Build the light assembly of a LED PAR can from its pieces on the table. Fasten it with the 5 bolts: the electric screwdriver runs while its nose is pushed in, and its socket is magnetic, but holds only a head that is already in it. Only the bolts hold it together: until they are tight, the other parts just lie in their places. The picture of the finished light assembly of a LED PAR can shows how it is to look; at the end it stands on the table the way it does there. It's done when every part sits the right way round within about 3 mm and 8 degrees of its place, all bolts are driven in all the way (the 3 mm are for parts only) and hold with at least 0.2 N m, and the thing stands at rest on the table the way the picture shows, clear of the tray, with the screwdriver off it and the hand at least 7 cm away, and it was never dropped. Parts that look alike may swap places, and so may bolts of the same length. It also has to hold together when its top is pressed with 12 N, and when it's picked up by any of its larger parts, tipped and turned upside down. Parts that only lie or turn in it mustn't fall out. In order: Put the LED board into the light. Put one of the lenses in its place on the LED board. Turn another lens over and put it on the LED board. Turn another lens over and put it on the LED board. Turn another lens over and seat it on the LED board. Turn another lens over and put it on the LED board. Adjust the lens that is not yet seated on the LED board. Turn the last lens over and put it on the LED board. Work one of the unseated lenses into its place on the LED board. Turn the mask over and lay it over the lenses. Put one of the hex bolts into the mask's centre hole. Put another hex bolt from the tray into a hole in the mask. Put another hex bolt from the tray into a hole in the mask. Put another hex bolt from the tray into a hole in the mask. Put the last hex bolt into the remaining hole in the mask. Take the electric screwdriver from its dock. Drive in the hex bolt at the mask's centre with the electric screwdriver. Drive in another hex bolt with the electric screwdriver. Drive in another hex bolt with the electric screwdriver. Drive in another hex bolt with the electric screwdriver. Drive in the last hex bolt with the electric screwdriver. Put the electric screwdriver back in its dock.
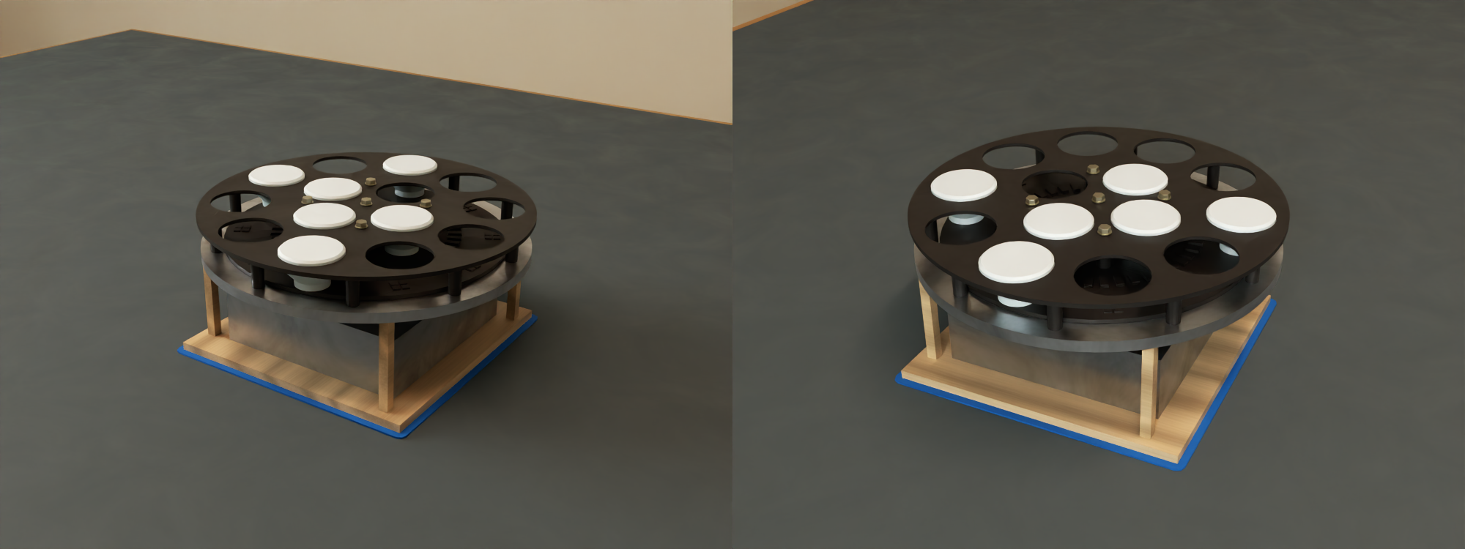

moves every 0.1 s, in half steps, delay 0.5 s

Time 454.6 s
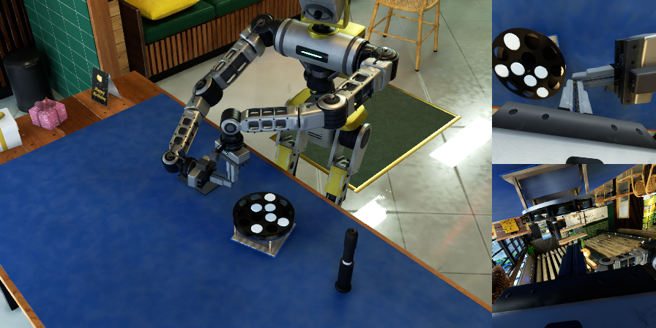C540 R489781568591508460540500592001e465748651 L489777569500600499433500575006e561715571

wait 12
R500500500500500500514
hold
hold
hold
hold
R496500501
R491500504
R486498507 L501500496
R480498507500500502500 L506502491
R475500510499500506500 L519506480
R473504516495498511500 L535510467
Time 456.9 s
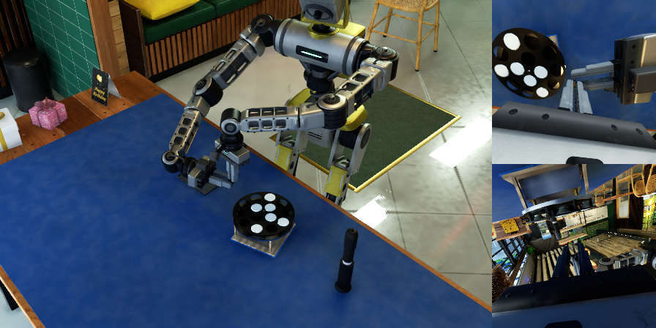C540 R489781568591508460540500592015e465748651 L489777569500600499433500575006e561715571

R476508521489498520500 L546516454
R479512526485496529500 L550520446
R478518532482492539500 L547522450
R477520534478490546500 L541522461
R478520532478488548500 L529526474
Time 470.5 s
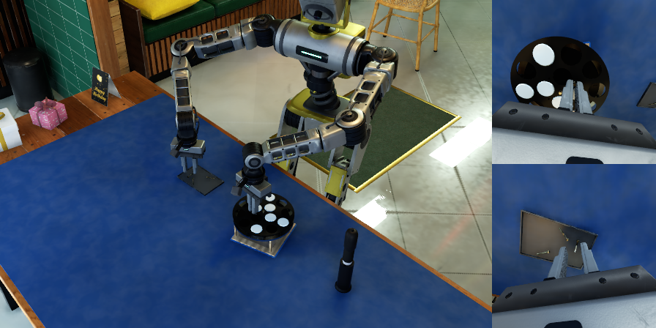C540 R449811618500600500402500519025e443728684 L506795551500600499434500575006e575724564

hold
hold
hold
hold
hold
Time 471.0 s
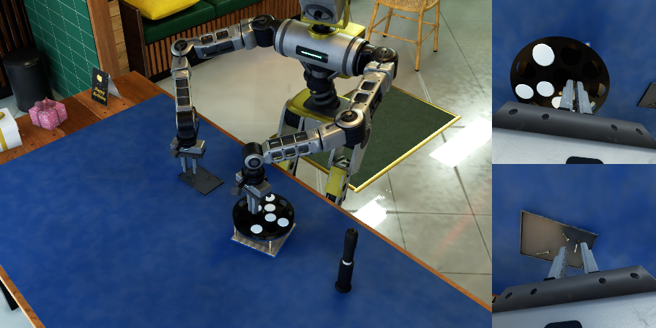C540 R449811618500600500402500519025e443728684 L505795551500600499434500575006e575724564

hold
hold
hold
hold
hold
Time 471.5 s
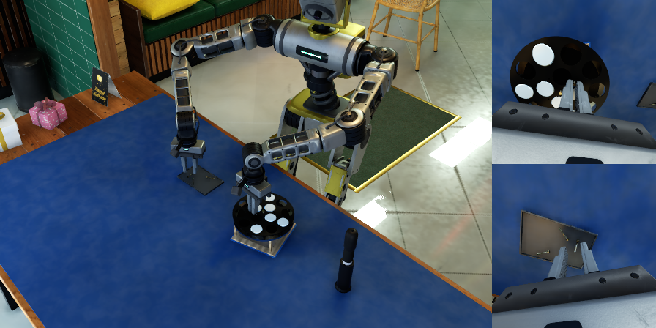C540 R449811618500600500402500519025e443728684 L505795552500600499434500575006e575724564

hold
hold
hold
hold
hold
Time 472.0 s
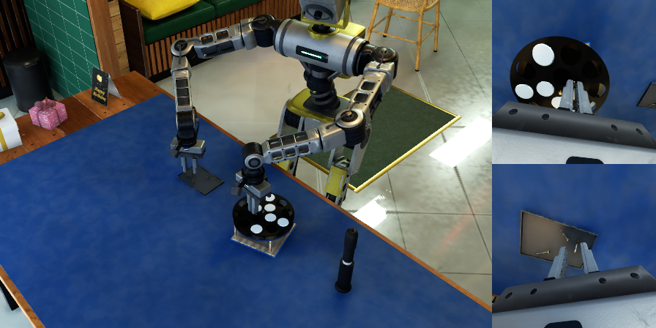C540 R449811618500600500402500519025e443728684 L505795552500600499434500575006e575724564

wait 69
L500498500
hold
hold
L501500502
hold
L502498500
hold
L502500500
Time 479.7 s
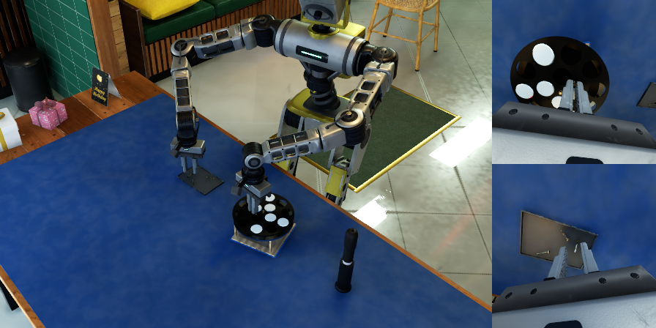C540 R449811618500600500402500519025e443728684 L505794552500600499434500575006e575724564

L502502500
hold
L500504498
hold
L500504500
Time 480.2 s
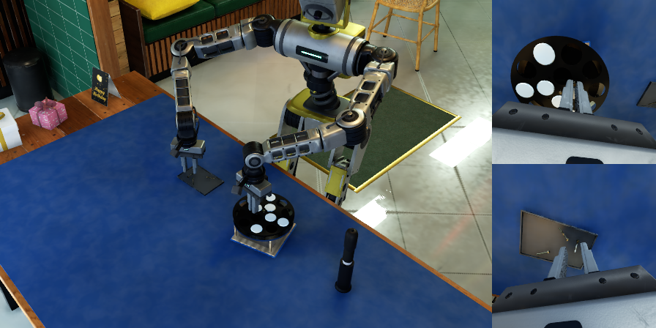C540 R449811618500600500402500519025e443728684 L506794552500600499434500575006e575723564

hold
L498504500
L498504500
hold
L500500502
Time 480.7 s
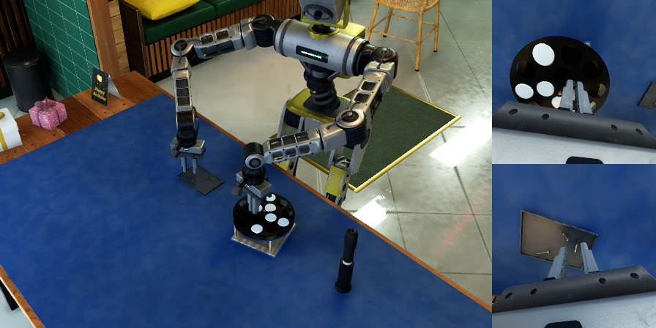C540 R449811618500600500402500519025e443728684 L506795552500600499434500575006e575724564

hold
hold
hold
hold
hold
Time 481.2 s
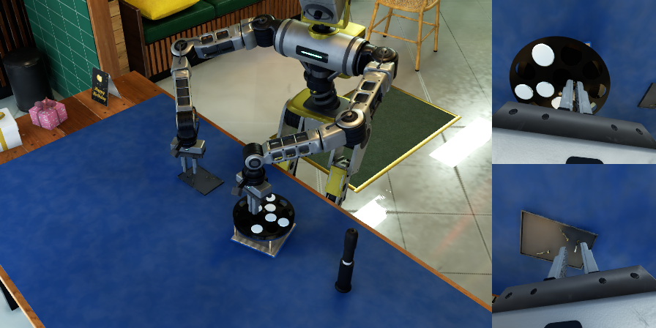C540 R449811618500600500402500519025e443728684 L506795551500600499433501575006e575724564

hold
hold
hold
hold
hold
hold
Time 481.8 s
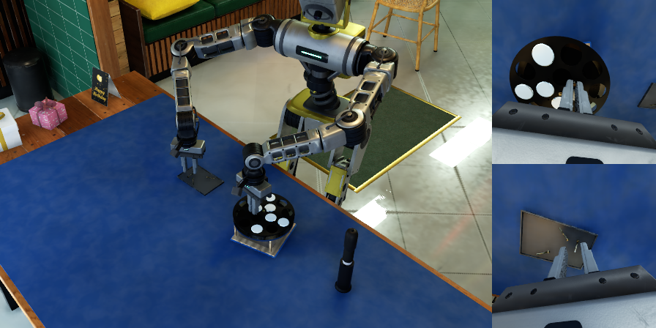C540 R449811618500600500402500519025e443728684 L506795551500600499433501575006e575724564

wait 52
L500500500500500500515
L500500500500500500508
hold
hold
L500498500
R500498500500504500500 L500494500
R501496502500510500500 L500490500
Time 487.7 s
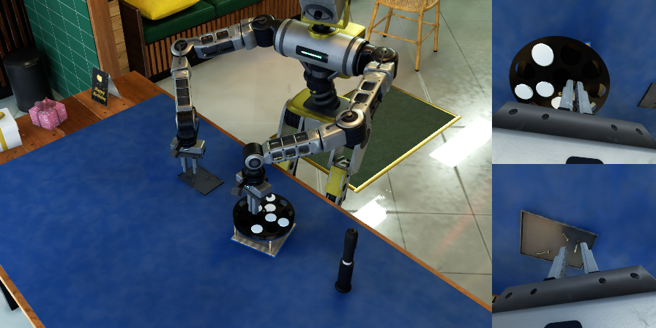C540 R449811618500600500402500519025e443728684 L506795552500600499434501575008e575724564

R501490504500520500500 L500484500
R501486504500530500500 L500478500
R499482506500540500500 L498468501
R501482506500544500500 L494460509502500500505
R501490506500540500500 L483454520
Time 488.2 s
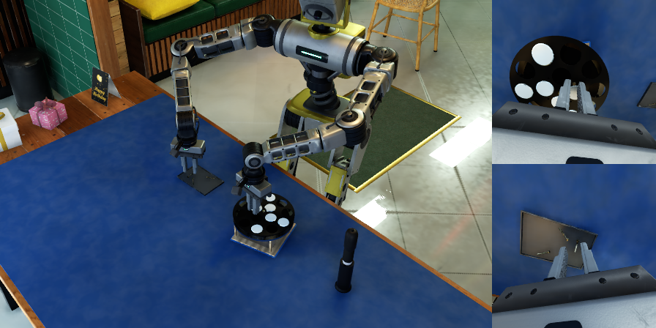C540 R449810618500600500402500521025e443728684 L506794552500600499434501575014e575724564

R501502506500532500500 L472448530500500500497
R499512504500522500500 L459442541
R500518502500512500500 L449438547
R500518500500506500500 L449444547
R500514500 L455452542
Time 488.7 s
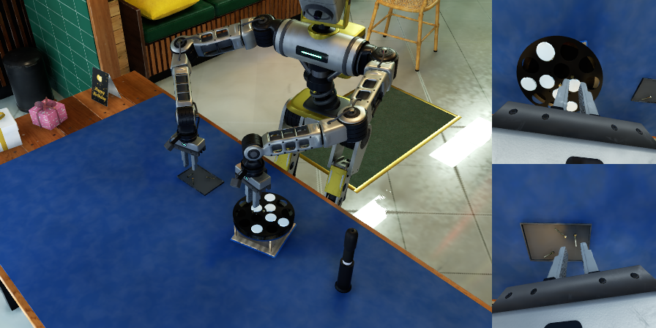C540 R449806619500600500414500551025e443727687 L505786553500600500433500575019e576720563

L468464531
L480478522
L491490510
hold
hold
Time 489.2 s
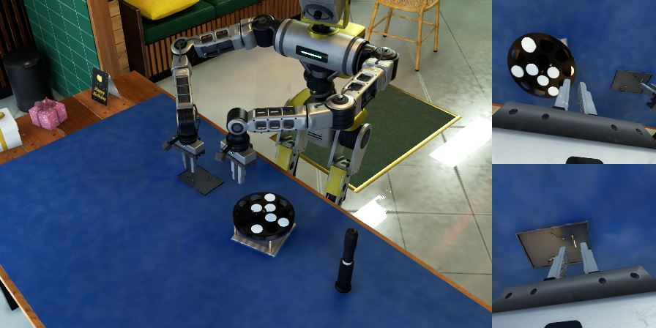C540 R449810620500600500422500563025e443728687 L493771564500600499433500575016e566713568

hold
hold
hold
hold
hold
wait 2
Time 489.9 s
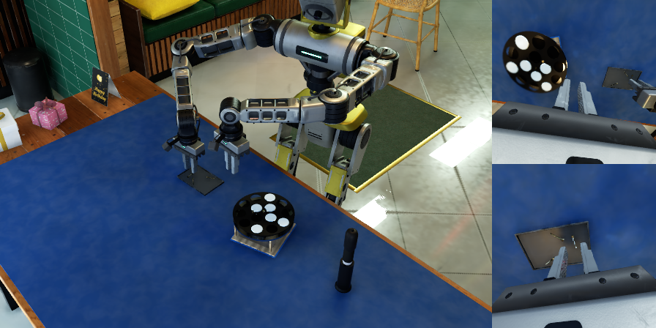C540 R449810620500600500422500563025e443729687 L489767568500600500433500575016e562710571

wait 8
R500502500500500500486
R500504500500496500500
R500506502500492500500
R500508502500492500500
R500510500500492500500
R500510500502494500500
R498512500
R498512500
R500510502
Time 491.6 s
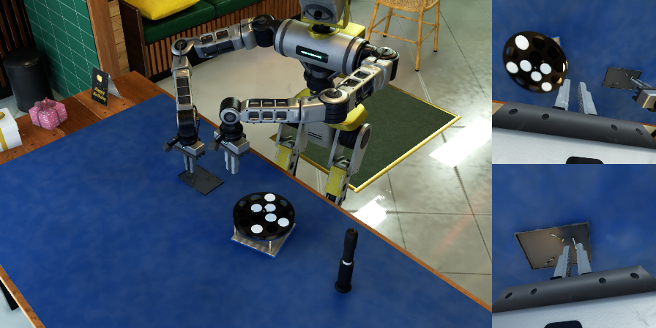C540 R449811620500600500421500561011e443729687 L489767568500600500433500575016e562710571

R500508502
R498508501
R500508500
R500506498
R500506498
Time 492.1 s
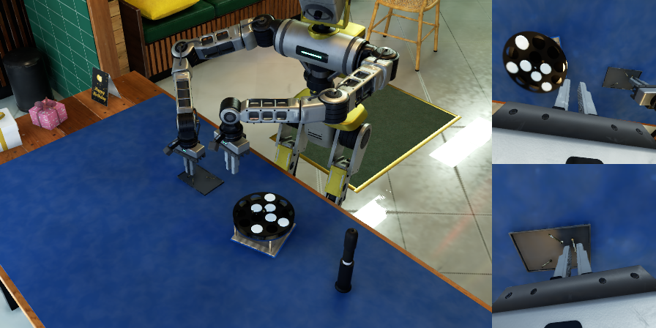C540 R449814620500600501418499558011e443730686 L489767568500600500433500575016e562710571

R500504500
hold
R500502500
R500504500
R500504500
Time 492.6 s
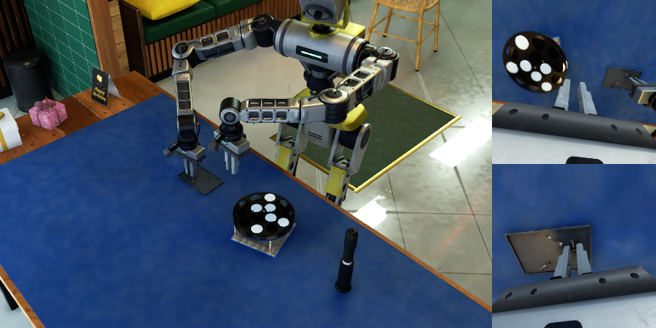C540 R449816620500600501418499558011e444731685 L489767568500600500433500575016e562710571

R500504500
R500506500
R500500500
hold
hold
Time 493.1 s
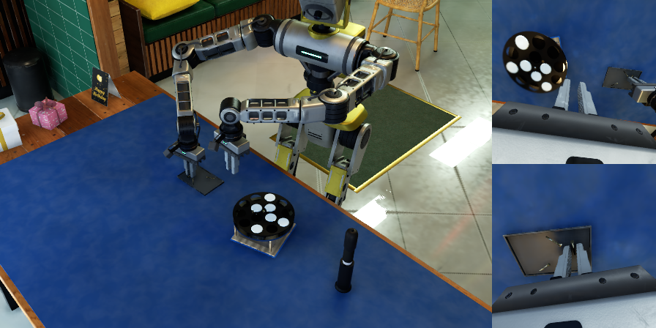C540 R449817620500600501418499558011e444731685 L489767568500600500433500575016e562710571

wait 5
R500500500500500500488
hold
hold
R502500500
hold
R500494500 L500502500
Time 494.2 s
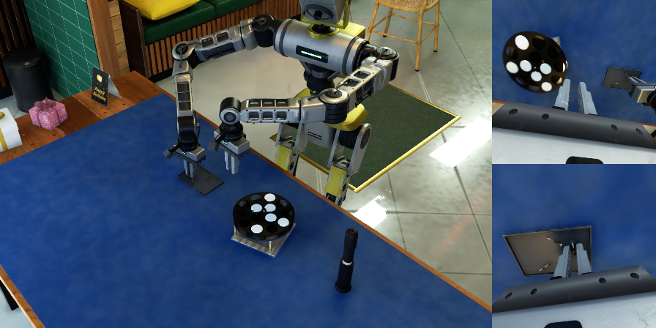C540 R449817620500600501418499558011e444732685 L489767568500600500433500575016e562710571

R498488501 L500504502
R500478500498500500500
R502470499499498498500
R505462495497494497500 L500502500
R512460486493490494500
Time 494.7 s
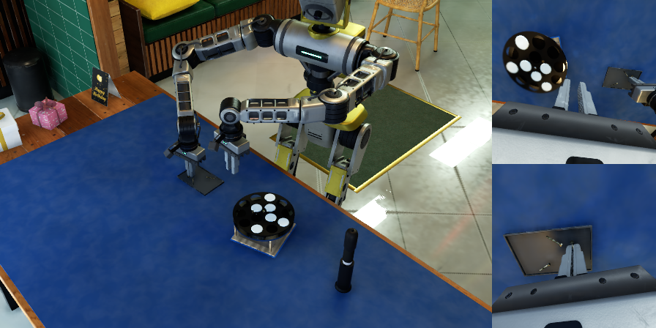C540 R449817620500600501418499558001e444732685 L489767568500600500433500575016e562710571

R519466474487482486500 L500504500
R527474465480474481500
R533476457472468479500 L500504502
R539478452466466477500
R541478450464464477500 L500504502
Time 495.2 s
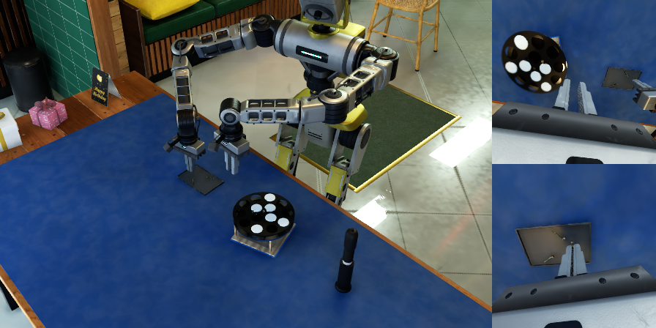C540 R450809619501600498417502555001e443729687 L489768568500600500433500575016e562711571

R539480450462464480500
R539480450459466482500 L500504498
R539480452459466484500
R537478451456468485500 L500504498
R535476451454470487500 L500504500
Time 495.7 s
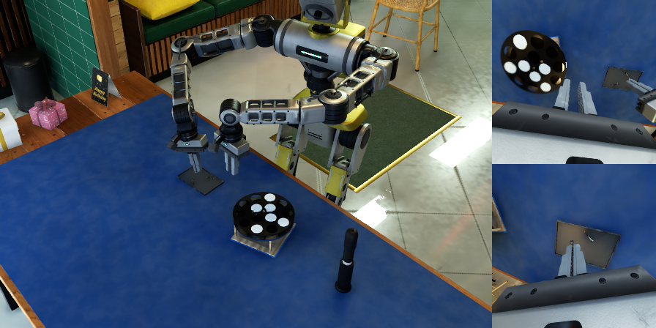C540 R458802609522595479408527528001e443729689 L489769569500600499433500575016e562711571

R535476451453472489500 L500506500
R537474451451474490500 L500506500
R537472449450476492500 L502504500
R538472447448478493500 L502504500
R539472450448480495500
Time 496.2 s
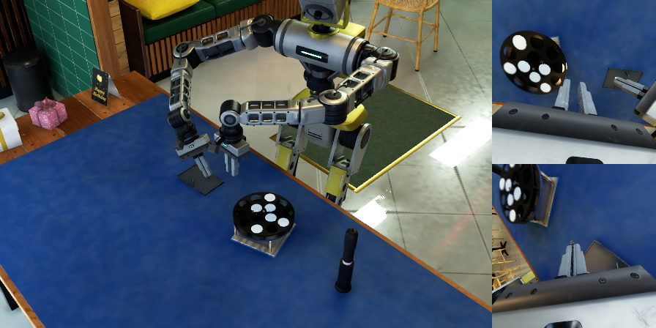C540 R468797596546577456412544485001e444734689 L489770568500600499433500575016e562712571

R536474453446482495500 L500504500
R534472453446486495500
R534472455447490497500 L500502500
R533474459451492498500 L500502500
R527480467459494498500 L500504500
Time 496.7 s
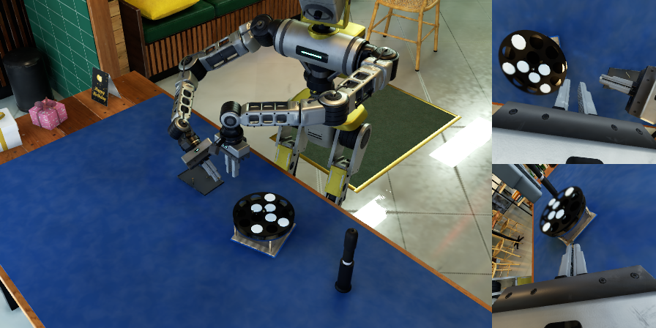C540 R478789582563549440423535447001e449745685 L489771568500600499433500575016e562712571

R518484478471498499500
R510488486482500500500
L500500500
hold
hold
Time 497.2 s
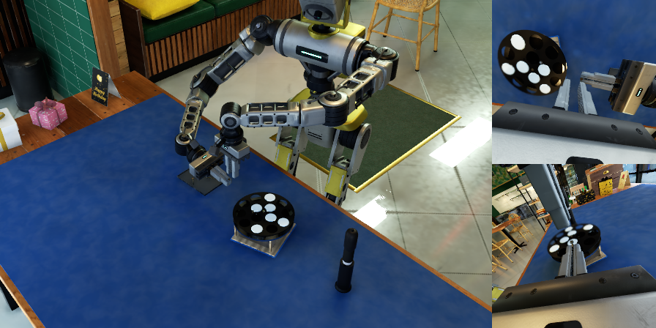C540 R487782570572516432431508428001e460758678 L489772568500600499433500575016e562713571

hold
hold
hold
hold
hold
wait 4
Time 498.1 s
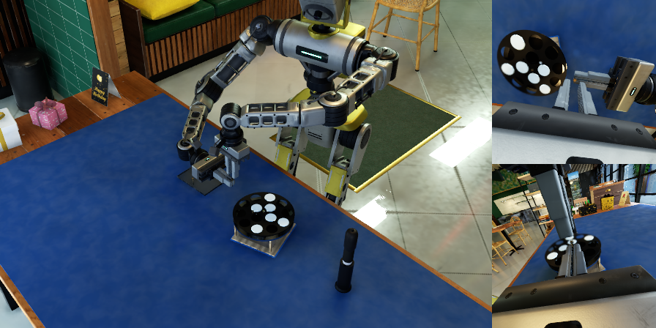C540 R489780568572508431431500428001e464762675 L489772568500600500433500575016e562713571

hold
L500504500500500500497
L500508500500500500507
L500514500
L500518500
L500518502
L500516502
L500512500
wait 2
L500500500500500500487
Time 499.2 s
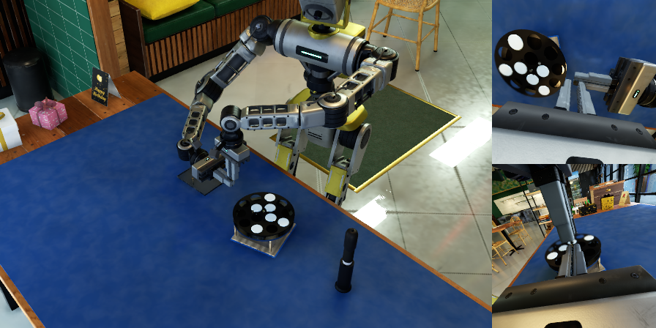C540 R489780568572508431431500428001e464762675 L489775568500600500433500575013e562714571

hold
hold
hold
hold
hold
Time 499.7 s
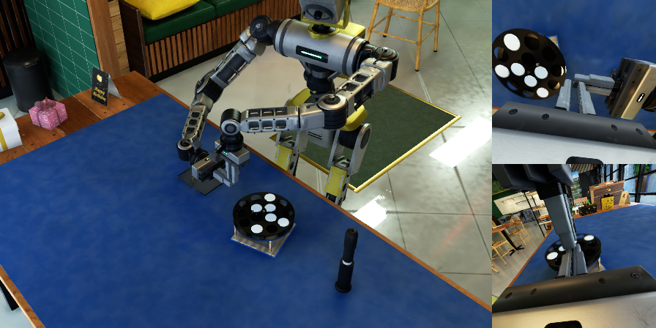C540 R489780568572508431431500428001e464762675 L489777568500600500433500575013e562715571

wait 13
R500500500500500500514
hold
hold
hold
R500500502
R499500504
R494500507
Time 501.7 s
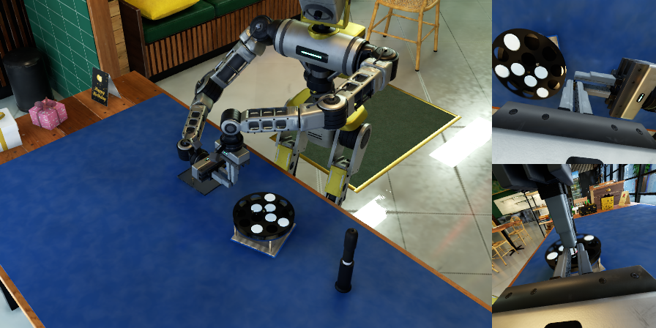C540 R489780568572508431431500428016e464762675 L489777568500600500433500575006e562715571

R489500512 L502500499
R481500518502498500500 L512500495
R478502521506498501500 L528502486
R474506522513500505500 L547504477
R474512529524502510500 L569510463
R472518532535504517500 L583514456
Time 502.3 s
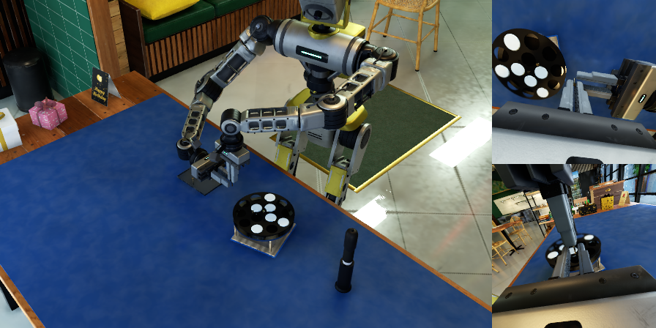C540 R488780569572508431431500428015e463762675 L489777568500600500433500575006e562715571

R471524534544506521500 L589518456
R471526536550508523510 L586516461
R468528537552510523500 L575516465
R464528537552512525500 L559518471
R462528536552514525500e470438495 L538524480
